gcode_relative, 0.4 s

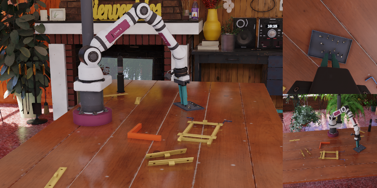R 374 284 28, 11 9 -99, 66 -75 0, 11. Camera 556 -1611 514, -20 95 -23, 98 20 -1

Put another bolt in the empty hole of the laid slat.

G91 G1 X0.9 Y0.4 Z-7.3 A0.0 B0.0 C1.9 S11.2
